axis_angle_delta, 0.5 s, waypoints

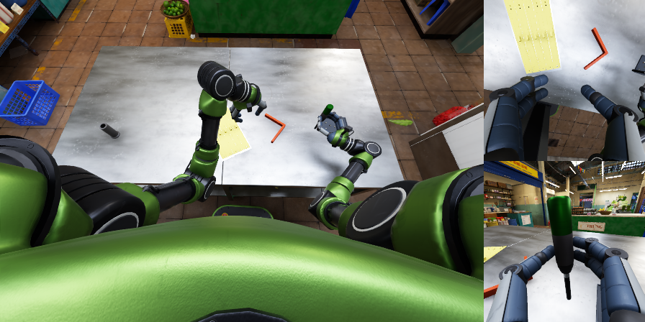R 583 -352 920, 90 44 4, 44 -89 7, 23, tips 0 -21 144, 12 19 145, -12 19 145. L 480 0 1047, 18 -7 -98, 26 -96 12, 50, tips 0 34 145, 12 -33 146, -12 -33 146. Base. Camera 89 1 1577, 36 2 -93, 6 -100 0

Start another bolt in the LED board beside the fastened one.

right position: 3.0 -8.2 -1.4; rotation: 0.46 0.34 -0.82 6.8; gripper: 0.9; thumb: 0.0 1.8 -0.6; index: 0.0 -1.4 -0.5; middle: 0.0 -1.4 -0.6
left position: 0.0 0.0 0.0; gripper: 5.0; thumb: 0.0 0.0 0.0; index: 0.0 0.0 0.0; middle: 0.0 0.0 0.0
base: 0.0 0.0 0.0
